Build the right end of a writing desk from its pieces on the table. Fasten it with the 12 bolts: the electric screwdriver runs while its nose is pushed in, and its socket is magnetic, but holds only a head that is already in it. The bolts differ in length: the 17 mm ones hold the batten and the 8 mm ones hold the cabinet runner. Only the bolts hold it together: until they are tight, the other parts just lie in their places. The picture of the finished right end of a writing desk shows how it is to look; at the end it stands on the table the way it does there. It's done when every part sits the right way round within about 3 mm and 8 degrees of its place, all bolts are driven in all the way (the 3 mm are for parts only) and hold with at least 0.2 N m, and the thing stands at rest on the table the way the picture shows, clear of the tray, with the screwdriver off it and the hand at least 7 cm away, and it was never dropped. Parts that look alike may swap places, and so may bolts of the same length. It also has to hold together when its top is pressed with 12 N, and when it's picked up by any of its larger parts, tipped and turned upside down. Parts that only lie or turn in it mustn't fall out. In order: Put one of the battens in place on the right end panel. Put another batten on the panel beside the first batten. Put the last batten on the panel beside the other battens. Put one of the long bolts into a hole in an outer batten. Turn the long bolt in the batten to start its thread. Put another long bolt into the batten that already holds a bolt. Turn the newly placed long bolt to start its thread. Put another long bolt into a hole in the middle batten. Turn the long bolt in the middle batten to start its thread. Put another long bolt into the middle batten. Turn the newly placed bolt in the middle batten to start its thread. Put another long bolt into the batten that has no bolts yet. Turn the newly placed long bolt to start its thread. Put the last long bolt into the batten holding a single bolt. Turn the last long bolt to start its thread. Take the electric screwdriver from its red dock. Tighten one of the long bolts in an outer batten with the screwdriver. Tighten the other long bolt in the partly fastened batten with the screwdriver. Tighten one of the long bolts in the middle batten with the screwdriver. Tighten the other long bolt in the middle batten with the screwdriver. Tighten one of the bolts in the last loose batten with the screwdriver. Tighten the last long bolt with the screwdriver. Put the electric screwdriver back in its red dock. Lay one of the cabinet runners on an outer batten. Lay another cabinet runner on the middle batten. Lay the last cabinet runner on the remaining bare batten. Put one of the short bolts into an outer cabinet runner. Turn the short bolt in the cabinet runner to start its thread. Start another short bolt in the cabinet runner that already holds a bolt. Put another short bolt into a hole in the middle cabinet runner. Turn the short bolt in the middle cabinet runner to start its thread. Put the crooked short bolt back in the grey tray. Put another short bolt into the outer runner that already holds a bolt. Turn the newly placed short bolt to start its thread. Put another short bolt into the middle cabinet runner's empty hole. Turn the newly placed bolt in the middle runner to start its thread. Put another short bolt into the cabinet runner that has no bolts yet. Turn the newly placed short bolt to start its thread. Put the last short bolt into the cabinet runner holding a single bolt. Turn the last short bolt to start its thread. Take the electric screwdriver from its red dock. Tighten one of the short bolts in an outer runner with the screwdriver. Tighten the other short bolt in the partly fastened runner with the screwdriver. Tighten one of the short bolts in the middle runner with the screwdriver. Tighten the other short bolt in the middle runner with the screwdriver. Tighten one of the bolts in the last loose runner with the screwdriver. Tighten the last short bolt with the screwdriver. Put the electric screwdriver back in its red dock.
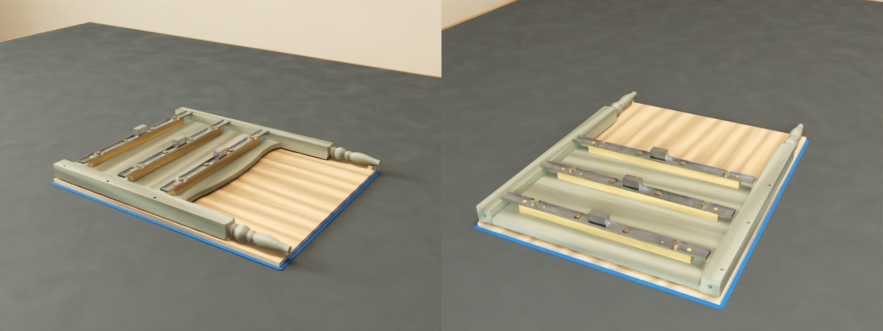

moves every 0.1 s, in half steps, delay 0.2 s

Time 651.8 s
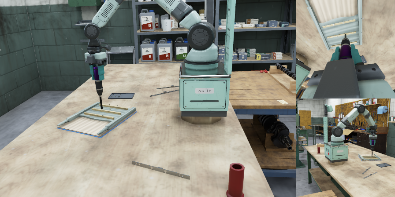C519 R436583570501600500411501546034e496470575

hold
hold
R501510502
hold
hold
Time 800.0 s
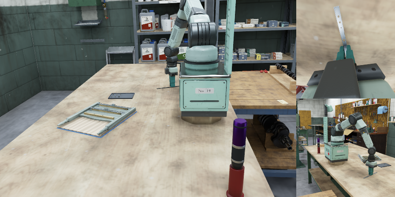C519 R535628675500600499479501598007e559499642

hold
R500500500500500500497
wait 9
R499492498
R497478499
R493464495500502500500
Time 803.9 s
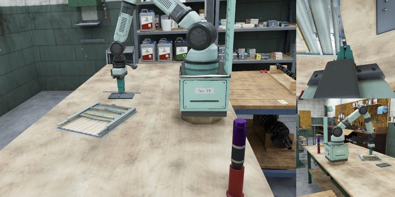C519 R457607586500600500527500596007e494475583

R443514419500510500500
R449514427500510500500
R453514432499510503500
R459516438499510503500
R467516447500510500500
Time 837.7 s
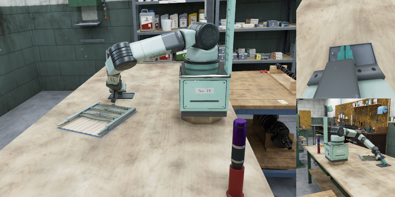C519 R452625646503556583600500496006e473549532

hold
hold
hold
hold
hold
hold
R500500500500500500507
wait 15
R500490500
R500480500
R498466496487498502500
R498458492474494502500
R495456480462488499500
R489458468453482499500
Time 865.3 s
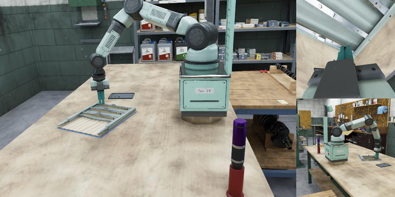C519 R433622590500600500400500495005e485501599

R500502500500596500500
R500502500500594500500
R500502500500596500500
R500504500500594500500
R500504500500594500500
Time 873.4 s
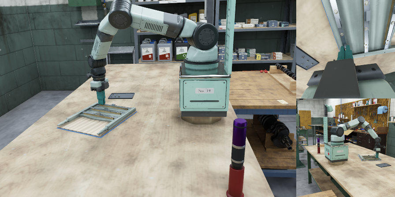C519 R433622590501600500451500413006e473506548

hold
hold
R500502500
hold
hold
hold
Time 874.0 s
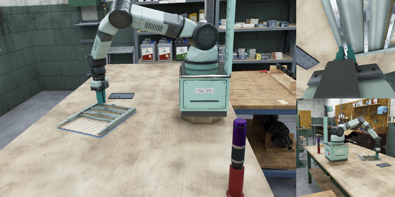C519 R433622590501600500451500413014e473506548

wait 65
R500496500
R500486500
R500478500500494500500
R500480500500480500500
R500484500500466500500
R503488501500454500500
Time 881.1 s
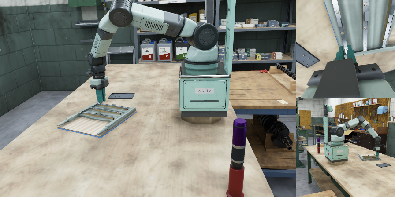C519 R433618590500600500457500410014e474503548

R502486504500444500500
R502488504500438500500e504484513
R503488505500436500500
R503490505500436500500
R504490507499436498500
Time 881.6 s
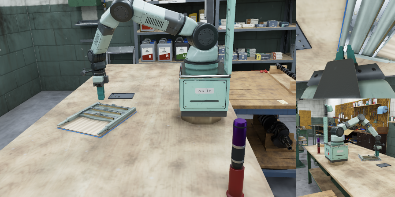C519 R433614591500600501513500401014e475498551

R504492507499436498500
R504492507500438500500
R504492509500436500500
R503492510500436500500
R504492509500438500500
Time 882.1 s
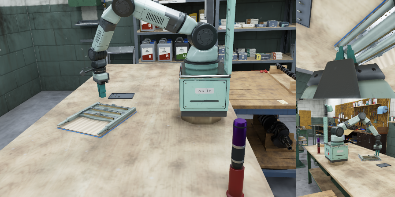C519 R434612593501600501563500422014e477494558

R504492509502436499500
R505492511502436499500
R505494511502436499500
R506494513502436499500
R505494511500436500500
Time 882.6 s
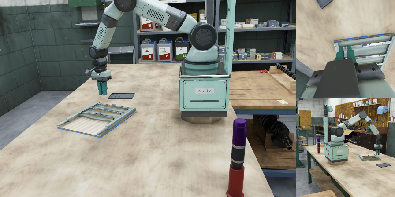C519 R436611596500600502595500470014e479490564

R505494511500438500500
R504496513502436499500
R504496513502438499500
R506496513502438499503
R507496514503436501500
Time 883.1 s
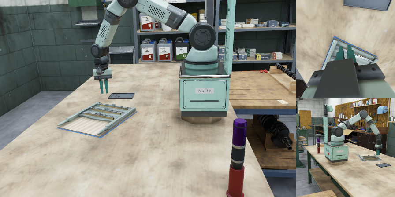C519 R437609600499600503594500535014e482487572

R507496514501436502500
R507496514501436502496
R507496514501438502500
R507496514501438502500
R506496517502438504500
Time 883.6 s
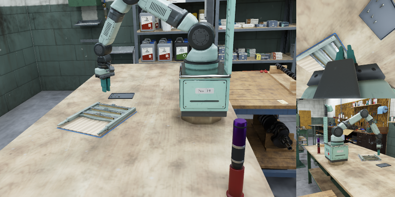C519 R439608603496600503562500578013e486484581

R508498516502436504500
R508498516502436504500
R508498516502438504503
R510498520500436504500
R510500520500436504496
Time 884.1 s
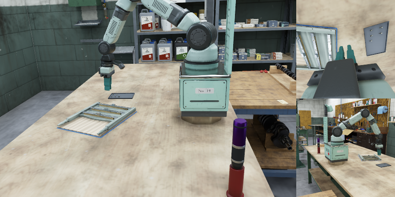C519 R441607607492600501508500600016e492483592

R508502521500438504495
R507502519498438505500
R510500520496438506500
R511500523496436506500
R510502526496436506500
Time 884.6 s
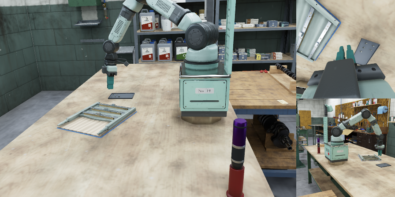C519 R443607613488599492446500584011e500486607

R512504530494438505500
R513504531492438506500
R515504531490440507500
R515506531487444506500
R514510533487450504500
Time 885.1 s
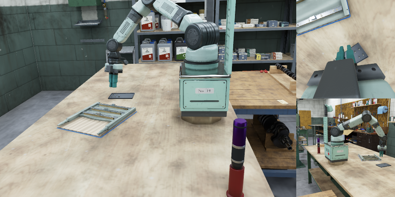C519 R447608621491597479409500541011e511495624

R514514533487456504500
R514518529485466505500
R514522529484474503500
R511522522486484503500
R507520514487492502500
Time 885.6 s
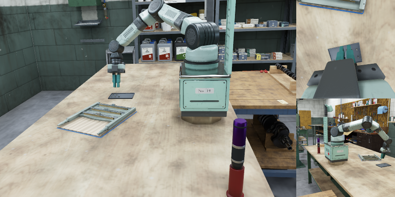C519 R450613630497593463400500508011e517510635

R503518510491498500500
R500514504493500499500
R499512503496500500500
R501508502
R500504500498500501500
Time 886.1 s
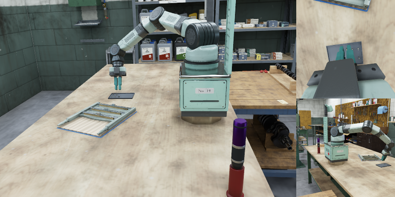C519 R451617631498590457400501506011e517519637

hold
hold
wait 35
R501502502498502501503
R501508506496502500500
R502510508489500501500
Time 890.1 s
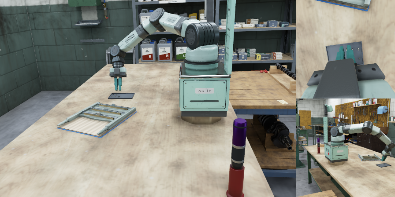C519 R451618632497589455400500507014e518520638

R501510506483500502495
R503510505479500502500
R502510504474500502495
R501508502470500503500
R498508501470500503500
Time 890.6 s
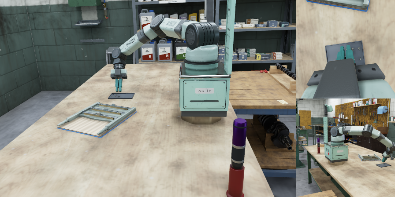C519 R451620633496581442400500507007e518531639

R500506500474500502500
R501504497477500502500
R499502498479502503497
R498504501483502502500
R500504500487500500500
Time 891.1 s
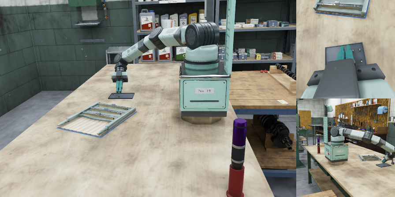C519 R451621633494565424400500508000e515547637

R500504500491500500500
R501506502494500501500
R501508502
R500510500
R499508503
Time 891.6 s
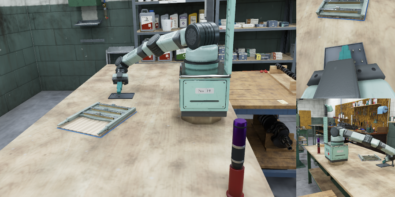C519 R451623633494559419400500508000e511555633

R500506500
hold
hold
hold
hold
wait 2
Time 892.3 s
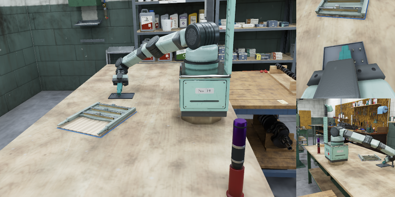C519 R451624634494559419400500508000e511556632

R500502500
R500506500
R501508497
R500506496
R499504498
hold
R499502498
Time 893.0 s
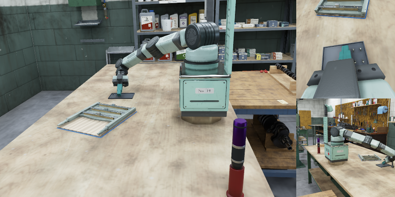C519 R451625633494559419400500508000e510557631

R498500496
R500500496
hold
R499500498
hold
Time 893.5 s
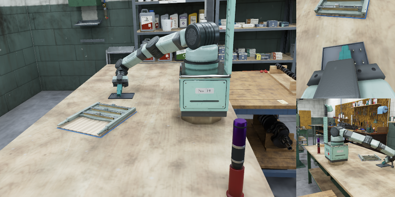C519 R451626632494559419400500508000e511556632

hold
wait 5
R500500500500500500511
hold
hold
hold
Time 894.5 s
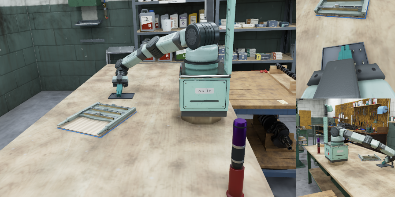C519 R451626632494559419400500508011e511556632

hold
R498500496
hold
R500500496
hold
R501500497
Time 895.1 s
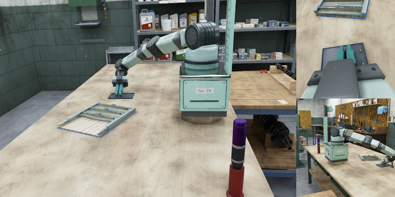C519 R451626631494559419400500508011e511556632

hold
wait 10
R501500502
hold
hold
hold
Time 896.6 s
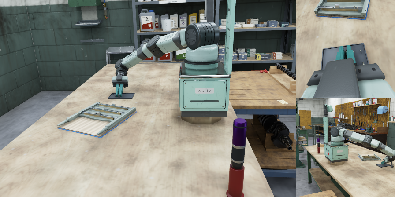C519 R451626631494559419400500508011e512555633

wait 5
R500500500500500500497
hold
hold
R500500500500500500497
hold
hold
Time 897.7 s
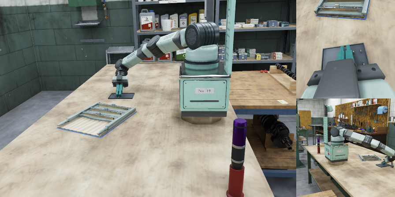C519 R451626631494559419400500508005e512555633

hold
hold
R500500500500500500509
hold
hold
hold
R500500500500500500509
hold
hold
hold
hold
hold
hold
R500500500500500500507
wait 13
R500496500
R500486500
R500474500502500499500
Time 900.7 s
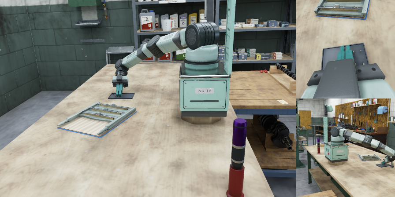C519 R451625631494559419400500508006e512555633

R502460495508504498500
R504452485517506498500
R507454470525508497500
R511460455529510495500e552386524
R514464442533512495500
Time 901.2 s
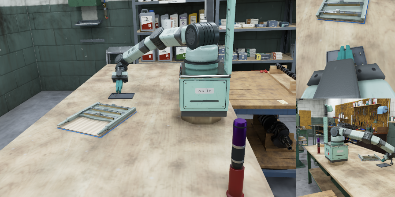C519 R451615628492568427401500512006e521535641

R515468426539512492500
R517476412542512491500
R519484406542514491500
R519490402541514489500
R520496404540514487500
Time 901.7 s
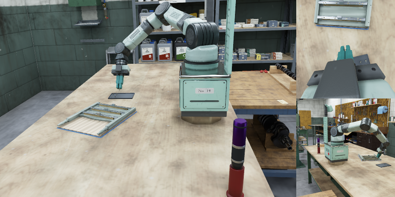C519 R455609610490588453403500522006e522501634

R519502406540514487500
R520506413540514485500e402426339
R519512420537514484500
R514518429533512486500e419480339
R510524437531510487500
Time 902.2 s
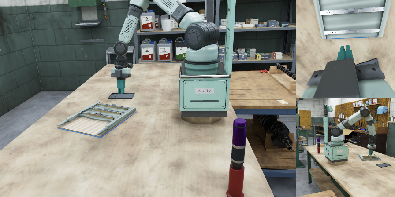C519 R462609584498600493407501537006e498477595

R509526449527510487500
R508526463522508489500
R507524474516506492500
R504520485513504494500
R502518490509502496500
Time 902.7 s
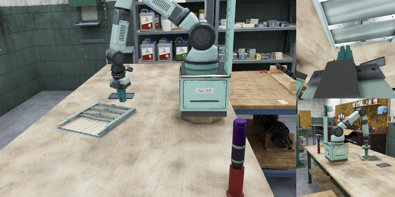C519 R464615572507599515410500544006e485481564

R501514493507502496500
R501512497
R499508498502502499500
R500504500
hold
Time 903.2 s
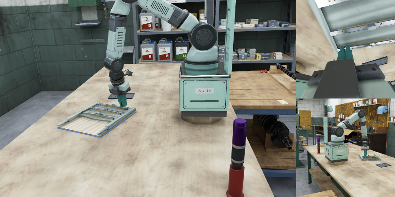C519 R465619570511597521411500546006e482484558

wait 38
R499502503
R498502505
R497504508
hold
R499502503
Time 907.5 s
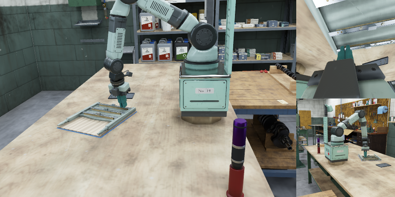C519 R464620571511597521411500546006e482485558

R499502503
hold
hold
hold
hold
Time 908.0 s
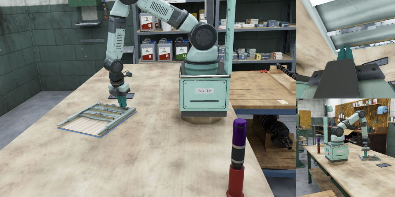C519 R464620572511597521411500546006e482486559

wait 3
R500502500
hold
R500504500
hold
R500502500
R498502501
R498504501
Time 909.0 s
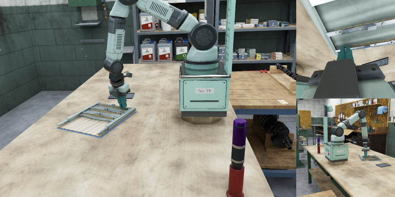C519 R464621572511597521411500546006e481486559

R500500500
hold
hold
hold
hold
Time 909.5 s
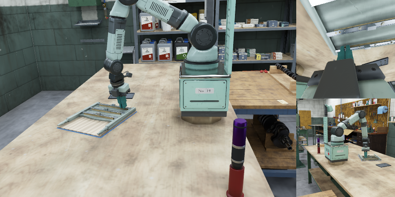C519 R464621572511597521411500546006e481486559

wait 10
R504498498
R505498497
hold
R502500499
R500502500
R499504498
R499504498
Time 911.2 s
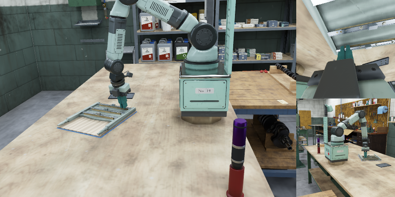C519 R465621571511597521411500546006e482486558

R500504500
R500504500
hold
R500502500
R500504500
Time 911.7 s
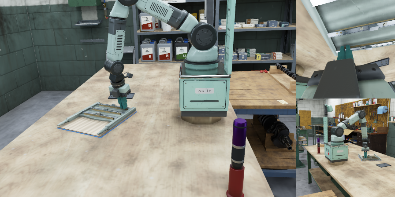C519 R465622571511597521411500546006e481487558

hold
R500500500
hold
hold
hold
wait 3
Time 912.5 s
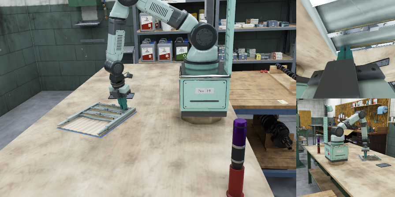C519 R465622571511597521411500546006e481487558

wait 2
R503498501
hold
R500500500
hold
R500502500
R500502500
R500502500
R500502500
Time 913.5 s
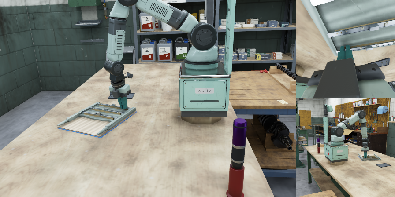C519 R465622571511597521411500546006e481487558

R500504500
R500500500
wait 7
R500500500500500500515
R500500500500500500508
hold
hold
hold
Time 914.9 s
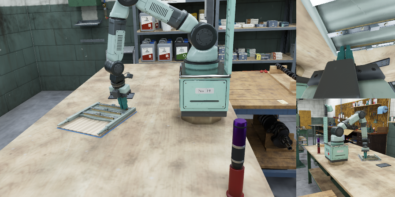C519 R465622571511597521411500546014e481487558

hold
hold
hold
hold
hold
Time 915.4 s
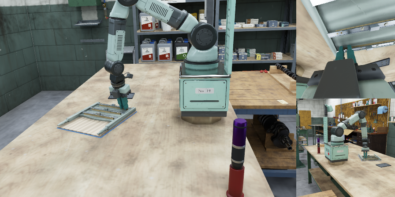C519 R465622571511597521411500546014e481487558

hold
hold
hold
hold
hold
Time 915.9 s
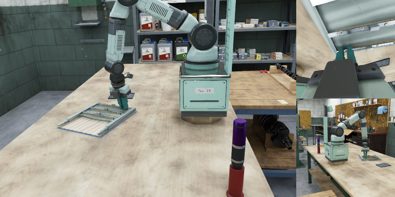C519 R465622571511597521411500546014e481487558

hold
hold
hold
hold
hold
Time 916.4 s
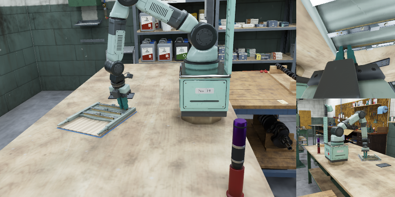C519 R465622571511597521411500546014e481487558

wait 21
R500500500498500501505
R500498500493500504500
R501496502486500507500
R502494504481500511500
R502496504479492512500
R504498505478480511500
R504498505483462506500
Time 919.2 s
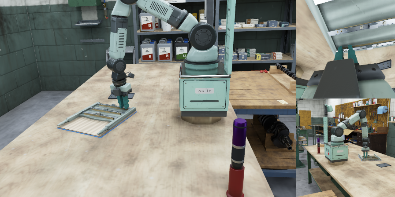C519 R465621572505599511411500546019e483484568

R502498504490444503500
R502500504496432500500
R502500504498426501500
R501502502500424500500
R501502502500426500500
